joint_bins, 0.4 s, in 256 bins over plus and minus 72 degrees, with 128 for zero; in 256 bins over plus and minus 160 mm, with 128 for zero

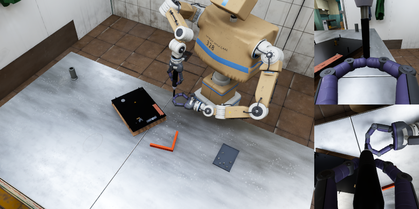R joints 124 -3 -110 83 -71 33 82, 400 -50 215, 2 1 -100, -7 100 1, 22, tips 0 -19 145, 0 19 146. L joints 38 26 -81 88 7 15 131, 402 -53 79, 34 -94 -3, -94 -34 0, 0, tips 0 6 130, 0 -6 131. Torso joints 449. Base. Camera 1196 727 1270, -43 -50 -75, -76 65 0

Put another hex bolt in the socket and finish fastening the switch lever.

132 128 123 130 134 131 132 14 128 128 128 128 128 128 128 128 128 129 128 128 128 0 128 128 128 128 128 128 127 128 128 128
